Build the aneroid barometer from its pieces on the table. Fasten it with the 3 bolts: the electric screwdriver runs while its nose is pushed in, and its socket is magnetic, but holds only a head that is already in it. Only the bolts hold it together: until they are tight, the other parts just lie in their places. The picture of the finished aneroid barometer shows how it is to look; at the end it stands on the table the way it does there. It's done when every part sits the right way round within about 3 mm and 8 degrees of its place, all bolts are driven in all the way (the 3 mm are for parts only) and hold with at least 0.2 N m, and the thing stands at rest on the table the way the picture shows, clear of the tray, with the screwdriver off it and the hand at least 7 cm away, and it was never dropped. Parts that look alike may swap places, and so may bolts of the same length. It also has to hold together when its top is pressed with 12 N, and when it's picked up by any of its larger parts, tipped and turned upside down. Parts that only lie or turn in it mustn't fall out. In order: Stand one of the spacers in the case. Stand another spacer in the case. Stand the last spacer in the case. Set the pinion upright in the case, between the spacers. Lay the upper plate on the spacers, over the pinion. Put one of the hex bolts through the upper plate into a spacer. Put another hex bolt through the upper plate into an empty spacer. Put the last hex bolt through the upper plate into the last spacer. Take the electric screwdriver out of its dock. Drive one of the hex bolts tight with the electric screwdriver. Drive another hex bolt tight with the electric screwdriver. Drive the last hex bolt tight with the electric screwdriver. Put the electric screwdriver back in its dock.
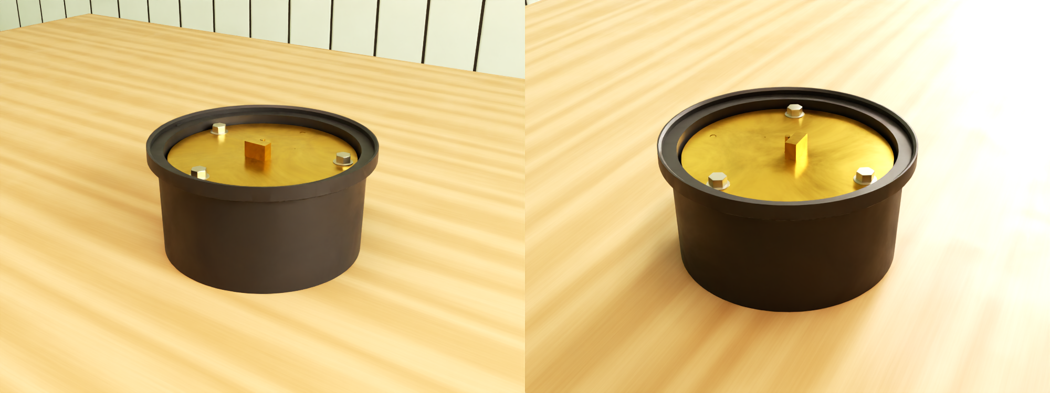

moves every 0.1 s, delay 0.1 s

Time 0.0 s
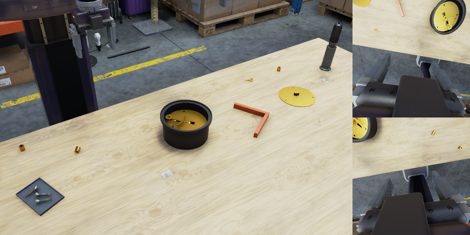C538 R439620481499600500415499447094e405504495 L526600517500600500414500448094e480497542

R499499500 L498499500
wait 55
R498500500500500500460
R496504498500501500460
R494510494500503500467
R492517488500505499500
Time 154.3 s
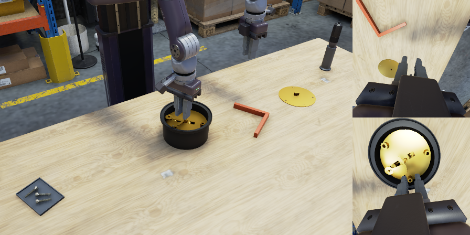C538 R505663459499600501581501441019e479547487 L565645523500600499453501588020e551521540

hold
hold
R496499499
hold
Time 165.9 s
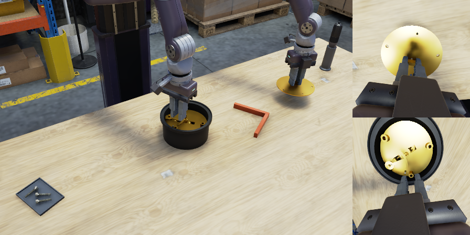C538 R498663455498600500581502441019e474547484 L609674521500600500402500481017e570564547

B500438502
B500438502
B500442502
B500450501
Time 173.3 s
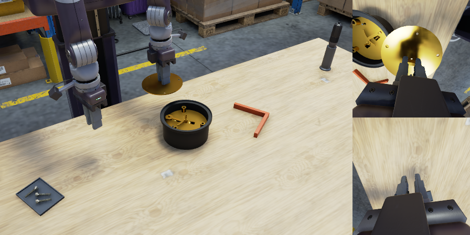C538 R440658441499600501569501428019e427535460 L489656496504600501453501588017e483530509

L516504476500518501500
L516502475500519501500
L515501474499519500500
L516501474499519500500
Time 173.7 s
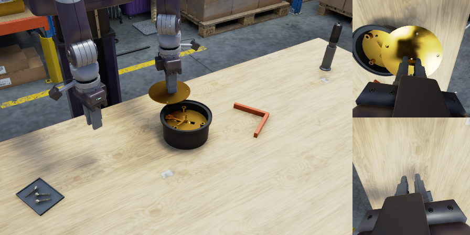C538 R440658441499600500569501428019e427535460 L496658485503600501477500597017e489532499

L517501474499519500500
L517501474499519500500
L517501474499519500500
L515504477499517500500
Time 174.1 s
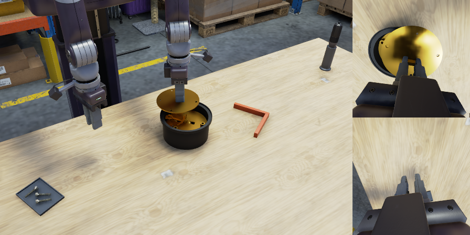C538 R440658441499600501569501428019e427535460 L503660475503600499505500600017e494535495

L513506482499514500500
L510508487499511500500
L506508492499507500500
L502507496
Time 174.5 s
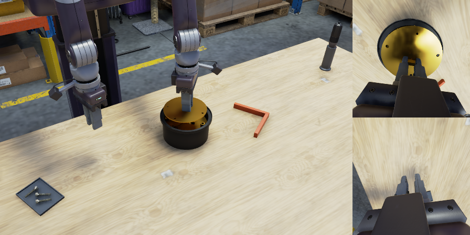C538 R440658441499600501569501428019e427535460 L508664467503600499524501597017e496541495

L500504499
L500501501500500499500
hold
hold
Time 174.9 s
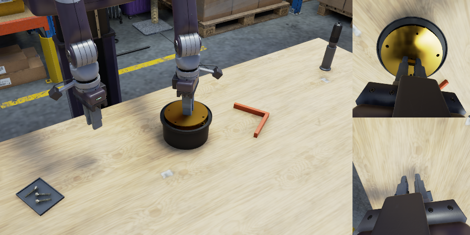C538 R440658441499600501569501428019e427535460 L509666467503600498525501597017e497544494

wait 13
L499499500
L499500500501500500500
L500501500
L500501501
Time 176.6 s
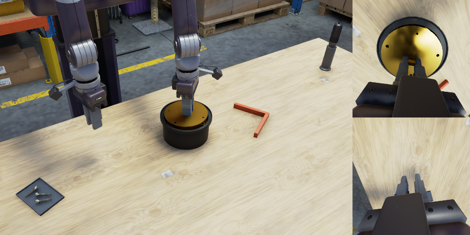C538 R440658441499600501569501428019e427535460 L509666466504600499525500597017e496545494

L500500501500500499500
hold
L500499501
hold
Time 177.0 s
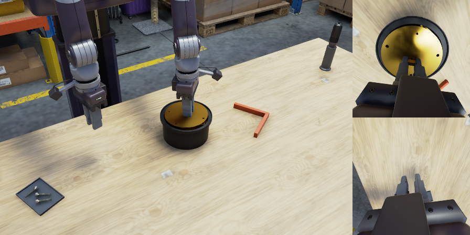C538 R440658441499600501569501428019e427535460 L509667466504600499525499597017e496546494

L500500501
hold
L499500502
hold
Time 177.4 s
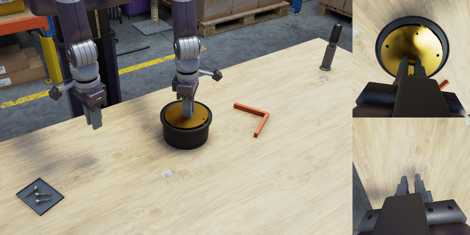C538 R440658441499600501569501428019e427535460 L509668466504600499525500597017e496546494

L499501502
hold
L500498501
hold
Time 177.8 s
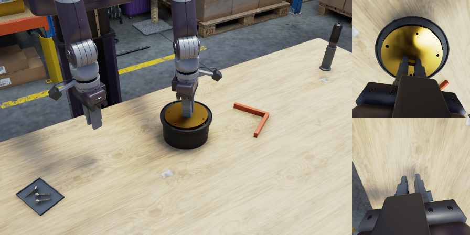C538 R440658441499600501569501428019e427535460 L509668466504600499525500597017e496547494

hold
hold
hold
hold
